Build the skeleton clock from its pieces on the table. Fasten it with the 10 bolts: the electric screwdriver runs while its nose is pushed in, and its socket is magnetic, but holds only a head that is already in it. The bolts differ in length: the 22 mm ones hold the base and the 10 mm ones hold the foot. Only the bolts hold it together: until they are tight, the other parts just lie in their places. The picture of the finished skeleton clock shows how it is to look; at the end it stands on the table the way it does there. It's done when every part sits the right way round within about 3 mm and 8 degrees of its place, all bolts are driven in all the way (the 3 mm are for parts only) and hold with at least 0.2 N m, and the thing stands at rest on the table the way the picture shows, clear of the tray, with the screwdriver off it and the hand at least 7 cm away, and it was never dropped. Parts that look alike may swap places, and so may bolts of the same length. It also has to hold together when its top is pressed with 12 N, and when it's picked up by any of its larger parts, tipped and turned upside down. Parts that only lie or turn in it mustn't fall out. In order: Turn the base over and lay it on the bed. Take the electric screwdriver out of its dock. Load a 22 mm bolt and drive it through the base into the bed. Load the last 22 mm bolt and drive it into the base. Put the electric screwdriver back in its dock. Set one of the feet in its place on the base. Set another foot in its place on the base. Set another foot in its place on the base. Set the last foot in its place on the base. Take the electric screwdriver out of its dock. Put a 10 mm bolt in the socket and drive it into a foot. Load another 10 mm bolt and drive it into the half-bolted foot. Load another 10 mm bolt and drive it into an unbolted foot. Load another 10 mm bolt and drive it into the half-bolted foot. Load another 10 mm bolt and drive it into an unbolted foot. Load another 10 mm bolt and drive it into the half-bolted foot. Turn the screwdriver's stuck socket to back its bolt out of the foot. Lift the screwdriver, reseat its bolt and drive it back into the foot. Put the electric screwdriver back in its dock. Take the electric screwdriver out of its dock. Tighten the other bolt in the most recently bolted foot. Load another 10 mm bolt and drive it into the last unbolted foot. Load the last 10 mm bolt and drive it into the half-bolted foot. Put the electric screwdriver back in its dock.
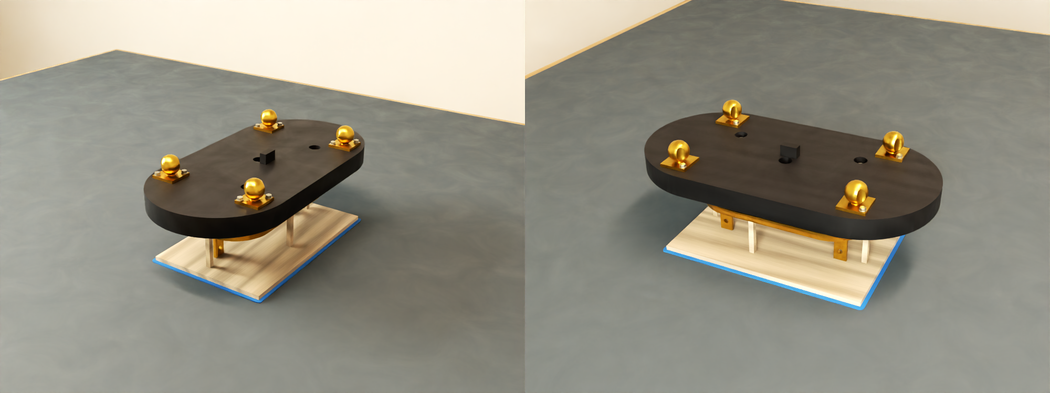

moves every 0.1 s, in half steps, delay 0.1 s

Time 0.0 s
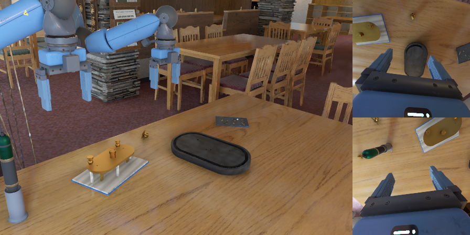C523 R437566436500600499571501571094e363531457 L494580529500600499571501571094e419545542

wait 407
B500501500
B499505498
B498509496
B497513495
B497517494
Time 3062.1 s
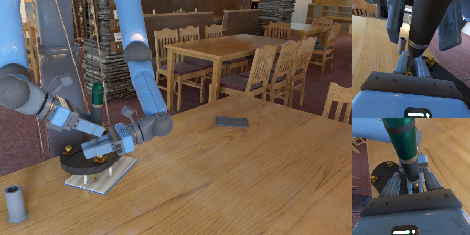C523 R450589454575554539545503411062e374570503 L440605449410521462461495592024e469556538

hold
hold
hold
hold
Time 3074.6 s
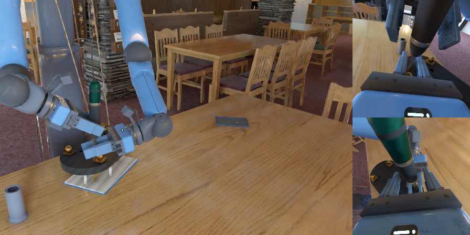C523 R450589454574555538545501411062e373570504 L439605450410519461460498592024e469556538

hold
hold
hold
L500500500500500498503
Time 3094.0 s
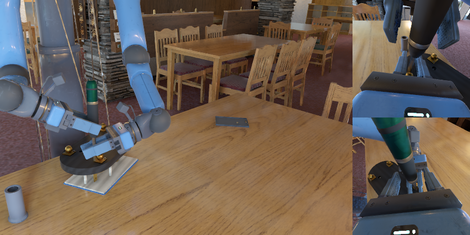C523 R448589455579549537545493411062e371571507 L439606449412526459460508591024e467560543

hold
hold
hold
hold
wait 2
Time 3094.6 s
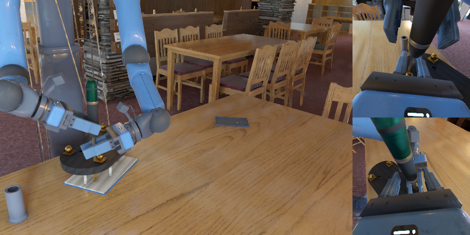C523 R448589455579549537545493411062e371571507 L439606449412526459460508591024e467560543

hold
hold
L500500500500500500503
L500498500502500502500
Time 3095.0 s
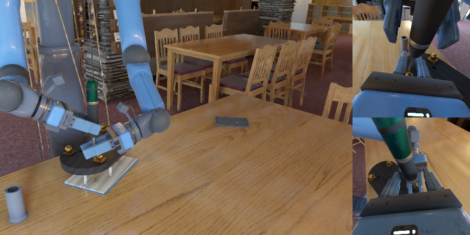C523 R448589455579549537545493411062e371571507 L439606449412526459460508591024e467560543

L500498500505500503500
L500498500
L500498498500500502503
L500498500500500500495
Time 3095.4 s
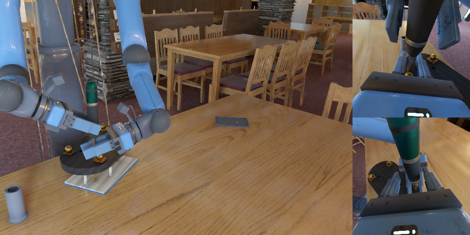C523 R448589455579549537545493411062e371571507 L439606449412526460460506592027e467559542

L500500500500500500473
hold
hold
hold
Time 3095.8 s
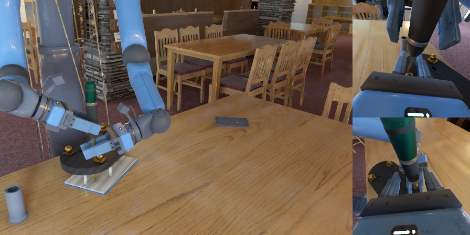C523 R448589455579549537545493411062e371571507 L439606449412525460460506591026e467559541

hold
hold
hold
hold
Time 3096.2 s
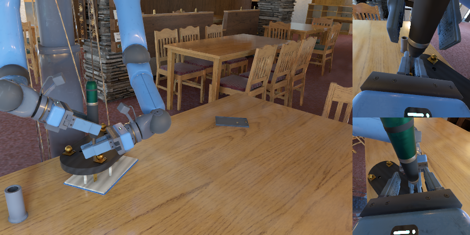C523 R448589455579549537545493411062e371571507 L439606449412525460460506591014e467559541

hold
L500498500500494500500
L500498498500486500500
L502498498500482500500
